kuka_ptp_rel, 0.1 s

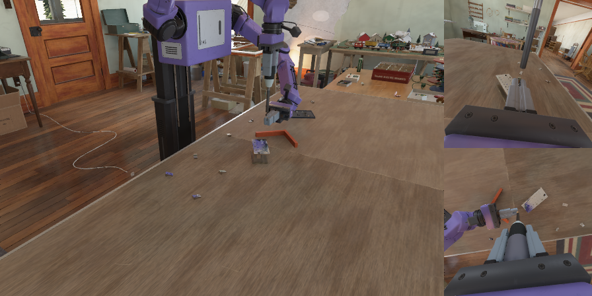R joints 147 22 30 104 -19 -71 -123, 491 -168 292, 0 0 -100, 2 -100 0, 34. L joints 59 15 83 67 12 -41 66, 492 -156 106, 0 -99 -11, -100 0 0, 2. Torso joints 775. Base. Camera 942 -1136 524, -50 74 -45, 83 55 0

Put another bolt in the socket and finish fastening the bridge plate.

R: PTP_REL {A1 -0.27, A2 0.00, A3 -0.18, A4 0.19, A5 -0.44, A6 0.58, A7 -0.09}
R: GRIP(24.4)
L: PTP_REL {A1 0.00, A2 0.05, A3 0.00, A4 0.09, A5 -0.02, A6 0.06, A7 -0.04}
L: GRIP(5.4)
